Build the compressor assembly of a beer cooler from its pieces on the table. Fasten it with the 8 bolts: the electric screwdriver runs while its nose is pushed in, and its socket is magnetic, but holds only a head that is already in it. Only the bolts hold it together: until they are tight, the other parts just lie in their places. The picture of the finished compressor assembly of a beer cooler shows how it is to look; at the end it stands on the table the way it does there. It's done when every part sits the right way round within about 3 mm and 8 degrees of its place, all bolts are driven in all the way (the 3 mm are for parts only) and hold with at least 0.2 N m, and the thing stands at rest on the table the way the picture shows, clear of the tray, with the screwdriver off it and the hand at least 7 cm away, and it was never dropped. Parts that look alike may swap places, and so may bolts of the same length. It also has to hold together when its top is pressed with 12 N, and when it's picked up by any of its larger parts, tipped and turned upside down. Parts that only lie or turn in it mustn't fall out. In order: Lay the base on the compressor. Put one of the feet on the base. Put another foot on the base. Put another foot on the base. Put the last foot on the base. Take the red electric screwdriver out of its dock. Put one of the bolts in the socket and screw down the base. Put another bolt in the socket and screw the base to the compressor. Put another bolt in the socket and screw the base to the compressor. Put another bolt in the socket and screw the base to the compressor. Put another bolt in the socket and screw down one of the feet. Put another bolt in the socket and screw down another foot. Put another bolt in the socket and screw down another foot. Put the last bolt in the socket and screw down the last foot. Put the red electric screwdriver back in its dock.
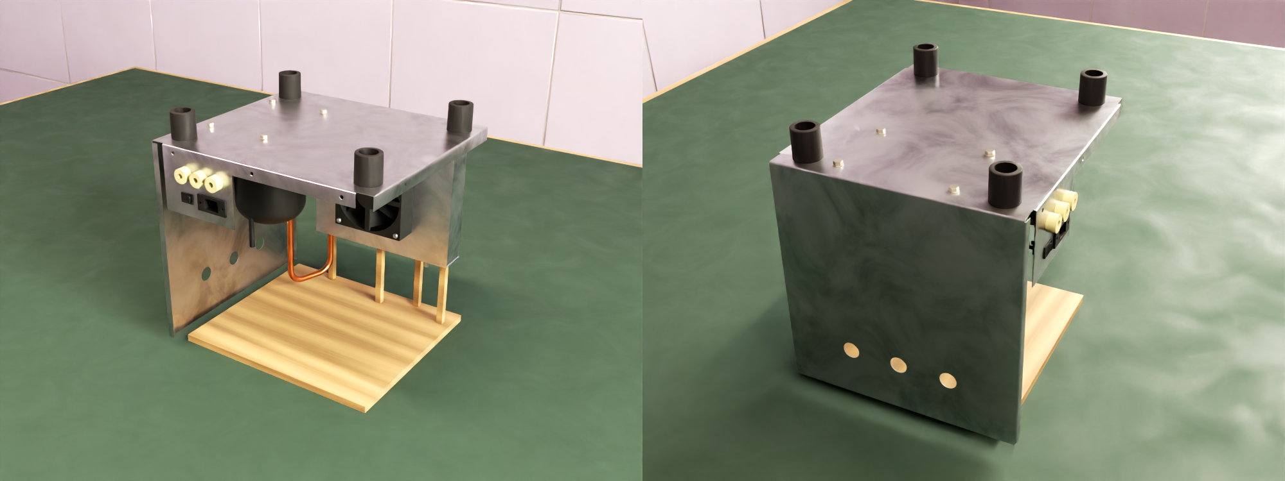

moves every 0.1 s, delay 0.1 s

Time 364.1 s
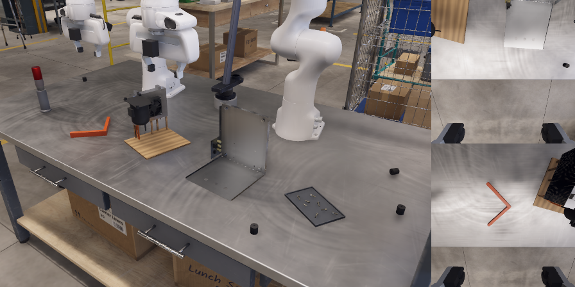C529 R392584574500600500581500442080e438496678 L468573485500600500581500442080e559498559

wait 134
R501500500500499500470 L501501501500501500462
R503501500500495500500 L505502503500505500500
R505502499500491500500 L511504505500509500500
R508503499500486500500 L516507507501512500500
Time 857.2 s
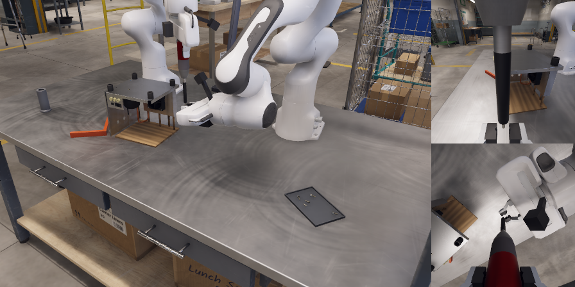C529 R478570521500600500535500406034e447509637 L477611521420515557558500581012e576506531

R500490500
R500491500
hold
hold
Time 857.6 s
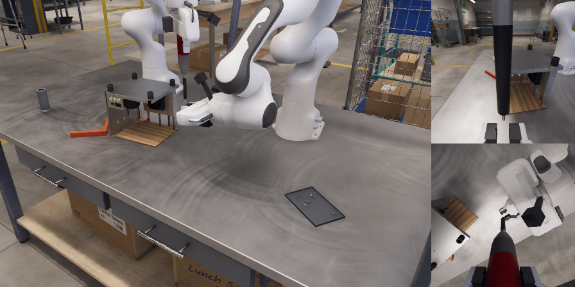C529 R478567521500600500535500406034e447509637 L477611521420515557558500581012e576506531

hold
hold
hold
hold
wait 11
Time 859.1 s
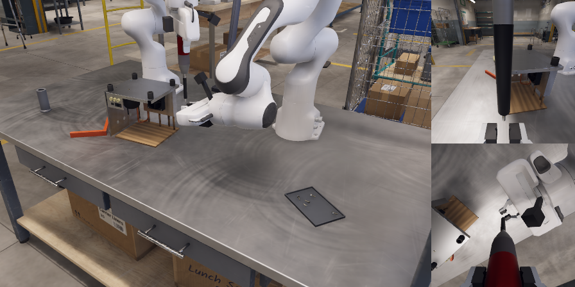C529 R478567521500600500535500406034e447509637 L477611521420515557558500581012e576506531

hold
hold
hold
hold
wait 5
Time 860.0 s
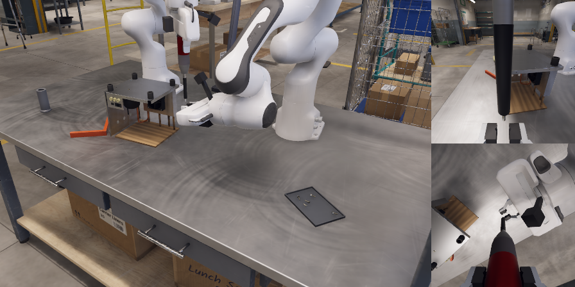C529 R478567521500600500535500406034e447509637 L477611521420515557558500581012e576506531

hold
hold
hold
hold
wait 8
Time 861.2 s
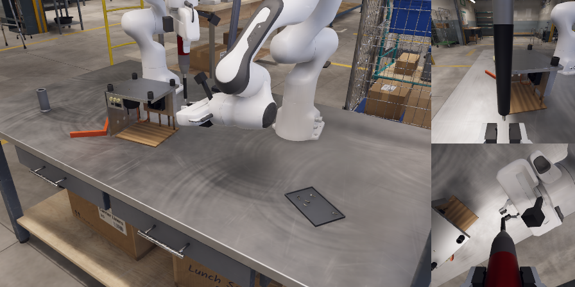C529 R478567521500600500535500406034e447509637 L477611521420515557558500581012e576506531

hold
hold
hold
hold
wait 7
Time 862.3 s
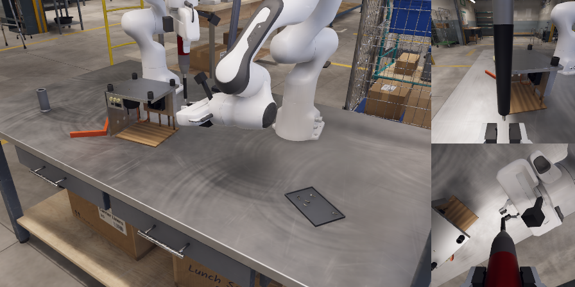C529 R478567521500600500535500406034e447509637 L477611521420515557558500581012e576506531

hold
hold
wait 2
R499497501 L502500499
R497490505500499500500 L510499494500500499500
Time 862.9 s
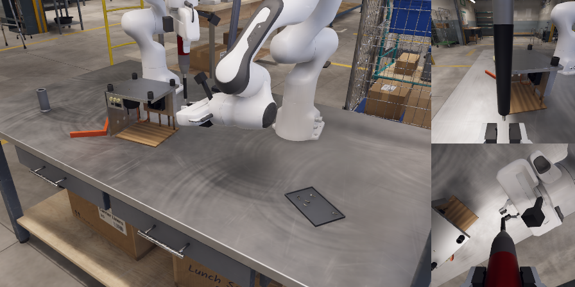C529 R478567521500600500535500406034e447509637 L477611521420515557558500581012e576506531

R492485512500497500500 L519501488499500497500
R482489524500493500500 L529507483496500492500
R473496535500490500500 L535513481494500487500
R469498542500489500500 L537516480493499484500
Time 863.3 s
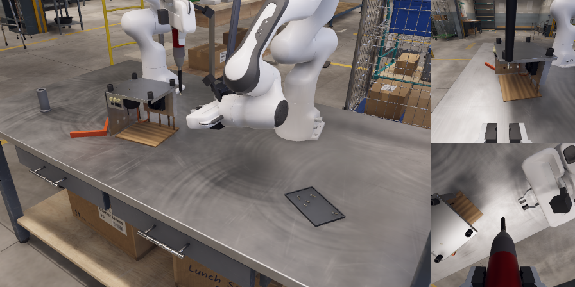C529 R472563528500600500542500409034e444505643 L486613515421524556558499581012e576504536

R470498544501489500500 L538517481493499483500
R470499544501489500500 L538517481493499483500
R469500543501489500500 L537517480492498484500
R470500542500489500500 L537516479492498484500
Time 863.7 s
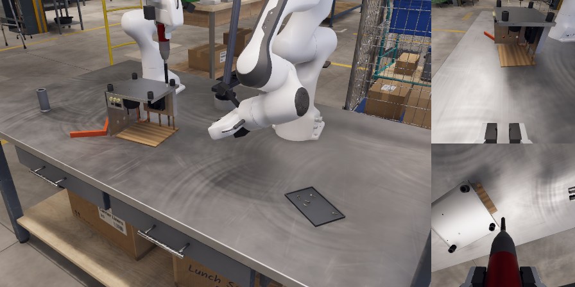C529 R459563547501600500557500418034e433497661 L503620507429548551555494583012e573500544

R470499541500489501500 L537516480492498483500
R470498541501490501500e473501540 L537516480492498483500
R470498541501490500500 L537516481491498483500
R470500540501489500500 L538516481491498483500
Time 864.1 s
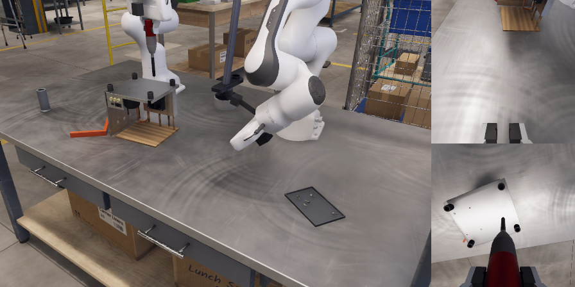C529 R447564566500600500569500428034e421496680 L518626498441569542551491586012e572499548

R470501538501489500500 L538517481491497483500
R472503535501490501500e479511535 L537517480491497484500
R478507529501492501500 L537516480491497484500
R488513517501496500500 L538516480491497484500
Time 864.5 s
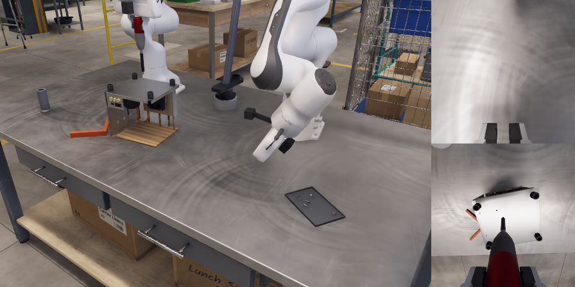C529 R435565582500600500580500440034e411499697 L535633489457585530545491589012e573499548

R497515506 L538516481490497484500e511503491
R500509501 L538516480490497484500
R500502499 L538515479490497484500
L538515480490497484500
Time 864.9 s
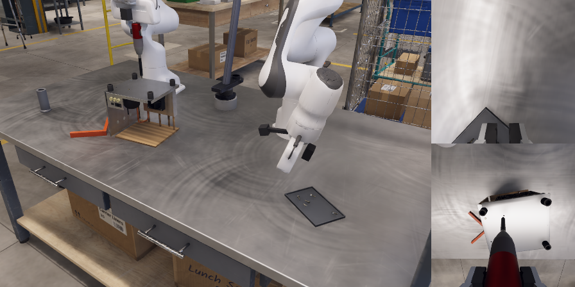C529 R433570585500600501581500442034e409501701 L551640480477596516539494592012e578500544

R500499500 L536517481490497485500
L532518483491497487500
R500499500 L526519487492497489500
L515520493
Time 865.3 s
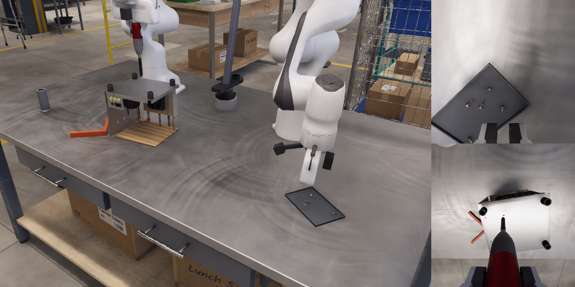C529 R433570585500600501581500442034e409501701 L566647472496600503534499594012e582504537

L505519498
L500511499
hold
L500500500
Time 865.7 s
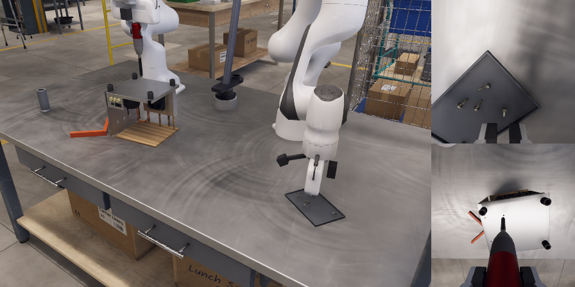C529 R433570585500600501581500442034e409501701 L568653471499600500533500594012e582508530

hold
hold
hold
hold
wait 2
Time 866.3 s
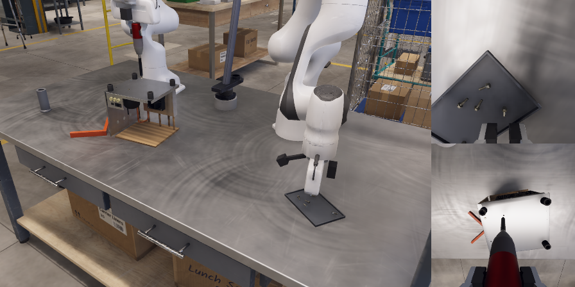C529 R433570585500600501581500442034e410501701 L568653471499600500533500594012e582508529

hold
hold
hold
hold
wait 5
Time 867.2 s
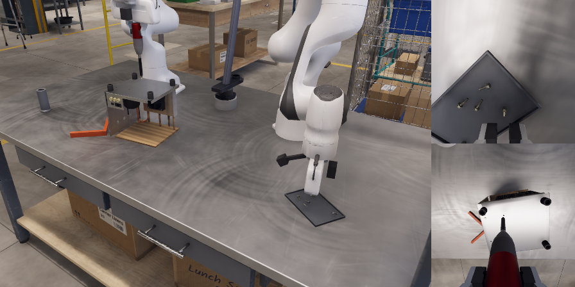C529 R433570585500600501581500442034e409501701 L568653471499600500533500594012e582508529

hold
hold
hold
hold
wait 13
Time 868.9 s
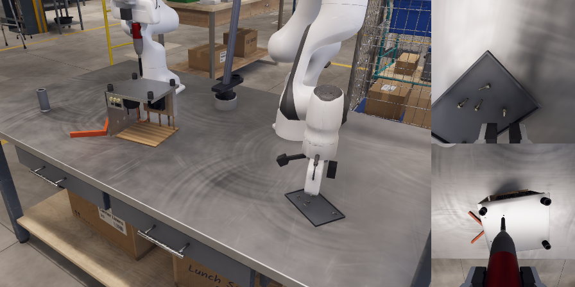C529 R433570585500600501581500442034e409501701 L568653471499600500533500594012e582508529

hold
hold
hold
hold
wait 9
